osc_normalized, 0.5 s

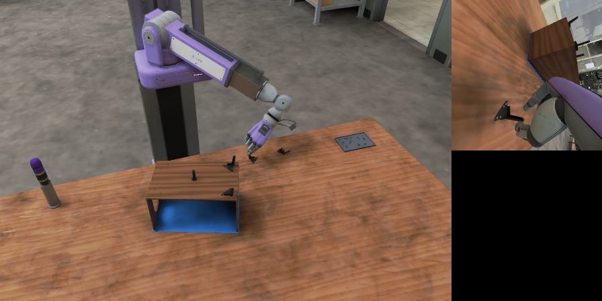R 466 247 49, -33 -33 -88, 71 -71 0, 8, tips 15 28 122, 15 67 123, 6 36 87, -9 31 78, -19 32 70. Base. Camera 1567 -168 1031, -74 20 -64, 29 96 -3

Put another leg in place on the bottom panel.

[-0.017, -0.012, -0.061, -0.006, 0.001, -0.005, 0.83, 0.000, 0.000, 0.000, 0.000, 0.000, 0.000, 0.000, 0.000, 0.000, 0.000, 0.000, 0.000, 0.000, 0.000, 0.000, 0.000, 0.000, 0.000]
